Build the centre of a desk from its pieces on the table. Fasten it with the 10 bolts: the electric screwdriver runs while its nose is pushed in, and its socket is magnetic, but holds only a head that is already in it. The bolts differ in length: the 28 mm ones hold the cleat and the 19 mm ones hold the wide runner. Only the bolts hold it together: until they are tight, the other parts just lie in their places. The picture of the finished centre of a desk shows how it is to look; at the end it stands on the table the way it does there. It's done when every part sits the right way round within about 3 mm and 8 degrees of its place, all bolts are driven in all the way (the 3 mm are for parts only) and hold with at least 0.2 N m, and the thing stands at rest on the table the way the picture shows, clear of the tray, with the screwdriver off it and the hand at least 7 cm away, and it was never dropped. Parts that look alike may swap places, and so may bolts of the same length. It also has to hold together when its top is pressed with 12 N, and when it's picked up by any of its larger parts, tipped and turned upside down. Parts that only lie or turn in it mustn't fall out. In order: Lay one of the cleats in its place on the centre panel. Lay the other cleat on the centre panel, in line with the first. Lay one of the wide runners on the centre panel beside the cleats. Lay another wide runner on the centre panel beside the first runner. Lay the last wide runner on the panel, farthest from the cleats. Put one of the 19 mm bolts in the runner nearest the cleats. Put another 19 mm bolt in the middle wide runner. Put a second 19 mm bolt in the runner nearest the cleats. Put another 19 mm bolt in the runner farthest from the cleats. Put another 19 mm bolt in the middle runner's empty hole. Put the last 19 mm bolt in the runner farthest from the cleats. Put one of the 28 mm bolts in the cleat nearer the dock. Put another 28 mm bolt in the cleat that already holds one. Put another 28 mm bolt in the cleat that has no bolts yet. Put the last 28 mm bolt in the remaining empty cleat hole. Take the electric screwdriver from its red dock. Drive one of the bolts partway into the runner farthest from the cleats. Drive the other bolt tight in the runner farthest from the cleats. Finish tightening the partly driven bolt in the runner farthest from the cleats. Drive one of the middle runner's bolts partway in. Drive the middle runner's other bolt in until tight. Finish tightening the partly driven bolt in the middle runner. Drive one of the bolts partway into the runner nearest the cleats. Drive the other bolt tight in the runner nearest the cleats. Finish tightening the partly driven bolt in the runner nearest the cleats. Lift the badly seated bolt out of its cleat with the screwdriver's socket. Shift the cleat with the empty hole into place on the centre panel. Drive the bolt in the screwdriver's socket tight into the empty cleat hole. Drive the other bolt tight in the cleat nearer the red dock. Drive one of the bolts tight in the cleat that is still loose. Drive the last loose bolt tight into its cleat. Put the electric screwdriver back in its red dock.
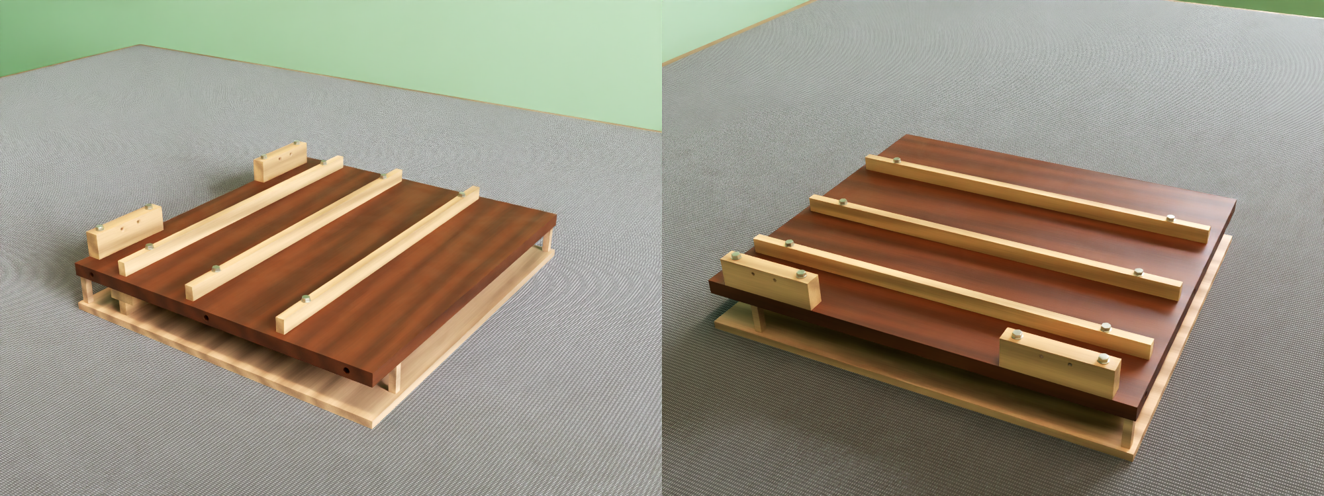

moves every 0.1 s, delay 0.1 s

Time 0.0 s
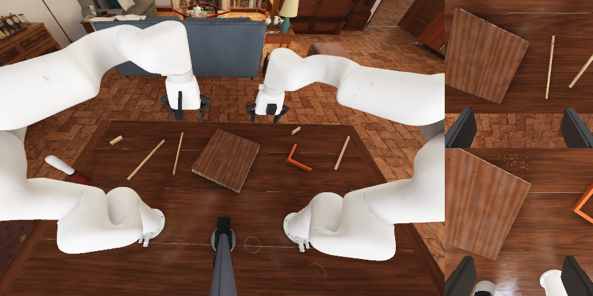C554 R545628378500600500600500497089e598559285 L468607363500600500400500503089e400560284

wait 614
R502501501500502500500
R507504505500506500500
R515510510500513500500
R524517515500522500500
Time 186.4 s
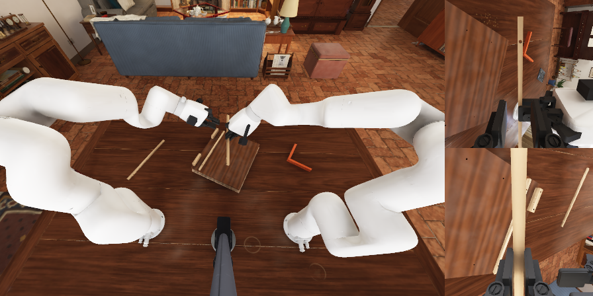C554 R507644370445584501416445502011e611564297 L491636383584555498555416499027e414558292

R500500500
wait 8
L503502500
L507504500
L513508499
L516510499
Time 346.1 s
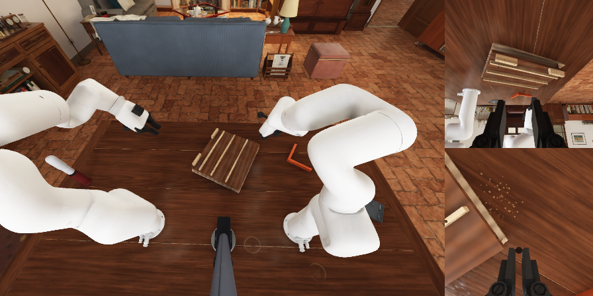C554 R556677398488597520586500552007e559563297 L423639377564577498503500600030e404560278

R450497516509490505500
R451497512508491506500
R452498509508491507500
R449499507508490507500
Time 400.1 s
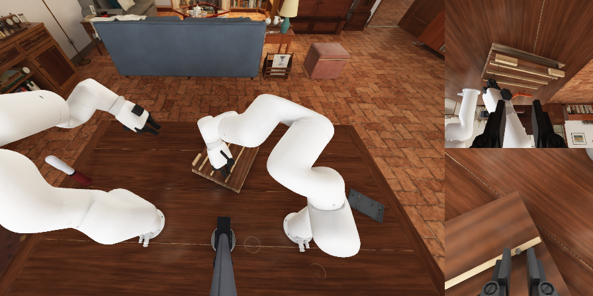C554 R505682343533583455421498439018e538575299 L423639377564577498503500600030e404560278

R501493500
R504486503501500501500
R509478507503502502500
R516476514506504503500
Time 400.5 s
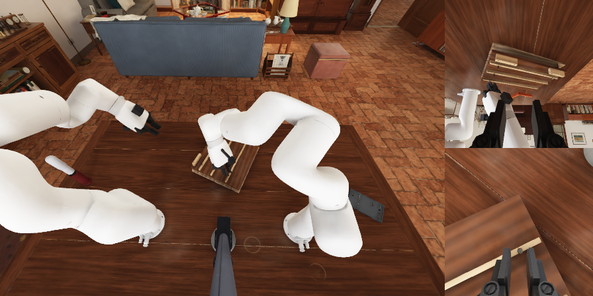C554 R506678344532584455421498439018e540573298 L423639377564577498503500600030e404560278

R524481522509506505500
R532491527511508507500
R539498532512509508500
R542502532513509507500
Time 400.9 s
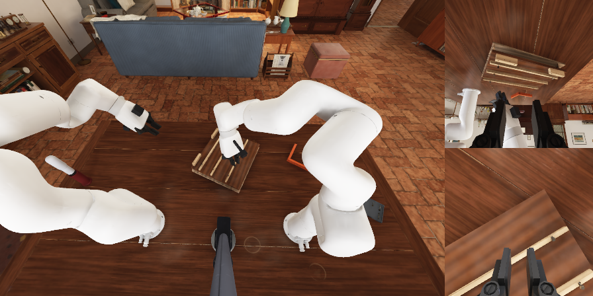C554 R517671354520592465415498447018e554565297 L423639377564577498503500600030e404560278

R543503528513509506500
R544502526513509506500
R545502523513510506500
R546503520512510505500
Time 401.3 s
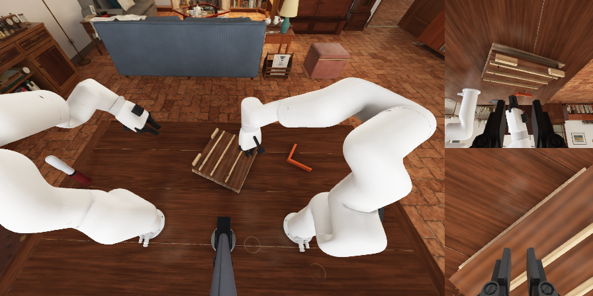C554 R536672367507598481409499460018e572560296 L423639377564577498503500600030e404560278

R547505517511509504500
R548505515509509503500e539501493
R551504512507510502500
R553503509505510501500
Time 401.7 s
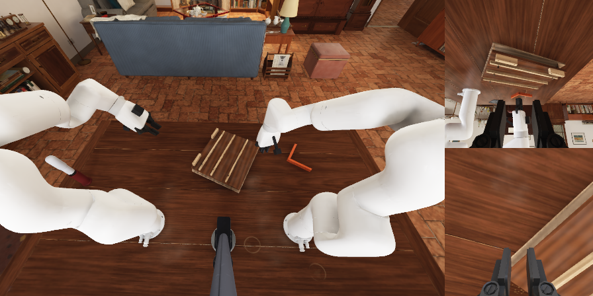C554 R557674374499600495404498473018e590559293 L423639377564577498503500600030e404560278

R551504505503509500500
R551504503502509500500
R554502500501510500500e516503489
R551501498500510500500
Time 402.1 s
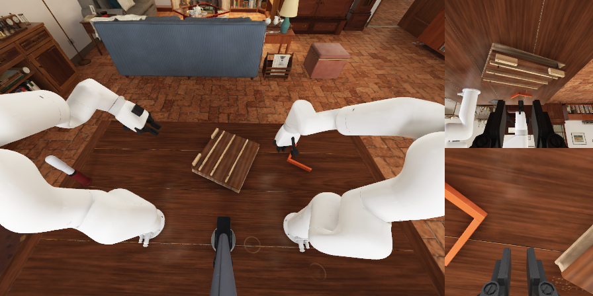C554 R580676376498600499401498488018e600560288 L423639377564577498503500600030e404560278

R552502496500510499500
R553503493500510499500
R551503488500510500500e510503487
R549502485500510500500
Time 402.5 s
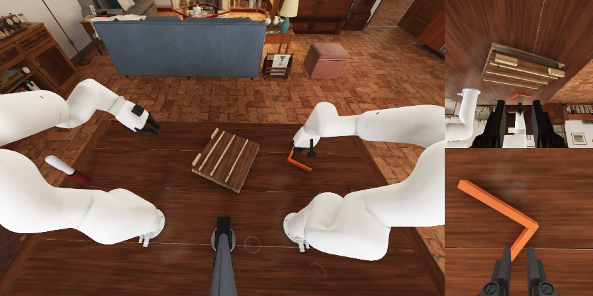C554 R603677373498600499400498502018e604561284 L423639377564577498503500600030e404560278

R548501484500510500500
R545501483500509499500
R546503478500510499500e505503485
R543504474500510500500
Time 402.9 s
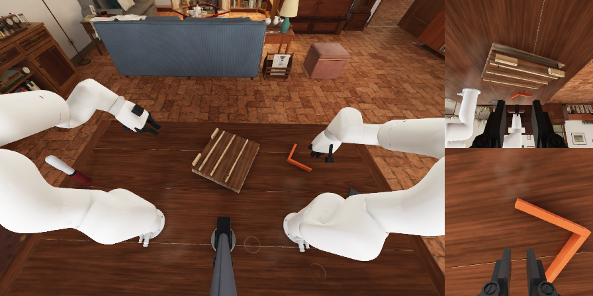C554 R624677366498600500402498517018e607562277 L423639377564577498503500600030e404560278

R543503471501510499500
R540501470504509498500
R540502468506510497500
R540504466509511495500e493508466
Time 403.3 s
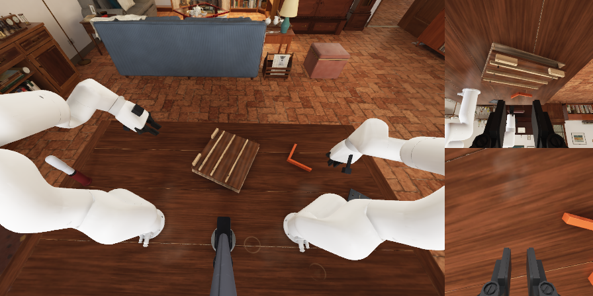C554 R642678352500600504405498532018e608564267 L423639377564577498503500600030e404560278

R536505466512510494500
R536506462515510492500
R531505463517509491500
R530504459518510489500
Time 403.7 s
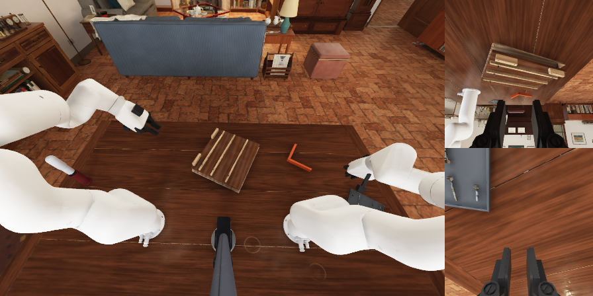C554 R658681337511597522411500546018e603567253 L423639377564577498503500600030e404560278

R529502456519510488500
R525503455520510487500
R523502455521510485500
R519503457519509485500
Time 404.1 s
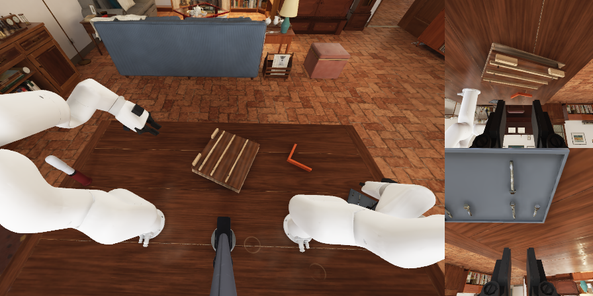C554 R670682318533583546419500559018e595569247 L423639377564577498503500600030e404560278

R517507464515508487500
R511513473510506491500
R506514484505504495500
R503510494502502498500
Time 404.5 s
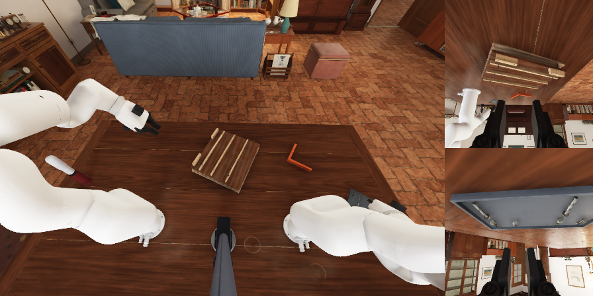C554 R676685304551565556426500567018e603575240 L423639377564577498503500600030e404560278

hold
hold
R500500500500500500500
hold
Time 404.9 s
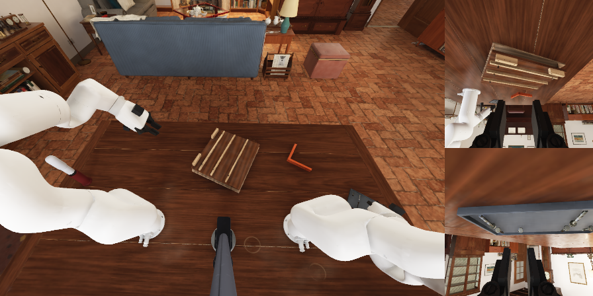C554 R677687304552564556426500568018e606578237 L423639377564577498503500600030e404560278

hold
hold
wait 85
R501501502
R503504504500499500500
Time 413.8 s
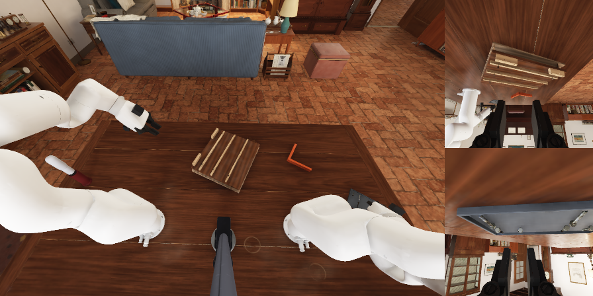C554 R677687304552564556426500568018e605578237 L423639377564577498503500600030e404560278

R505507506500498500500
R507510507
R507510508500498500500
R505508506
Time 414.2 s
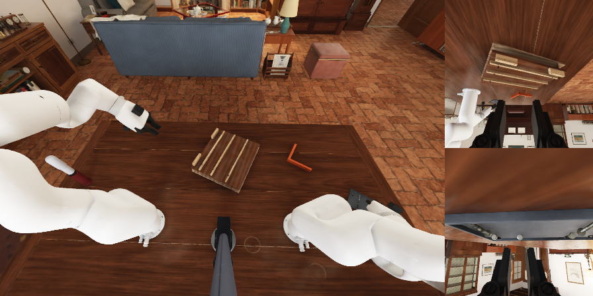C554 R679690307550564558425500566018e610581237 L423639377564577498503500600030e404560278

R503504502
hold
R501500499
hold
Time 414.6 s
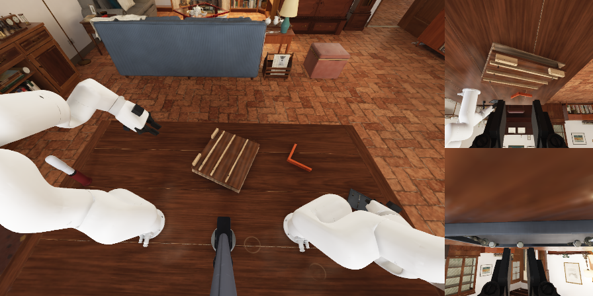C554 R680692308550564558424500565018e614583236 L423639377564577498503500600030e404560278

R500500500
hold
R498502500
R497503500
hold
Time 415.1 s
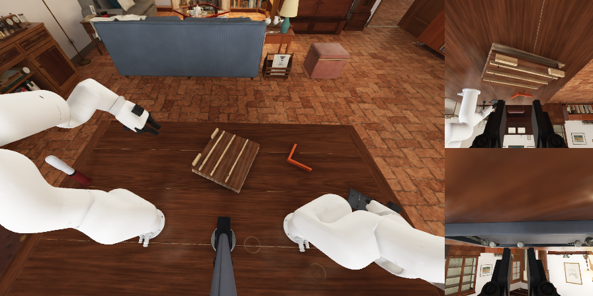C554 R680692308550564558424500565018e614583237 L423639377564577498503500600030e404560278

hold
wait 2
R500501500
hold
hold
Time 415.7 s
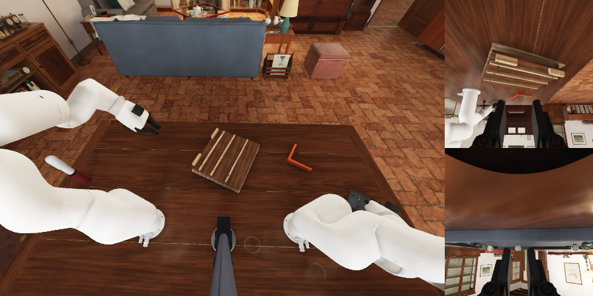C554 R679693308550564558424500565018e615584236 L423639377564577498503500600030e404560278

R500501500
hold
R500501500
R500501500
R500502500
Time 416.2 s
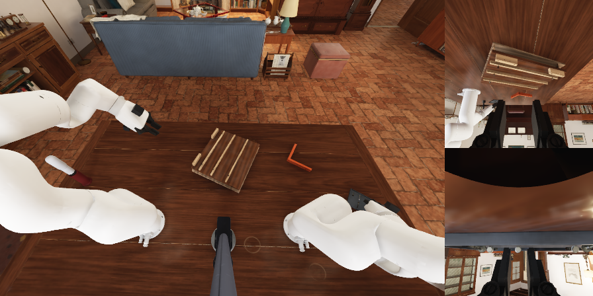C554 R679693308550564558424500565018e615584236 L423639377564577498503500600030e404560278

R500502500
hold
hold
R500501500500500500491
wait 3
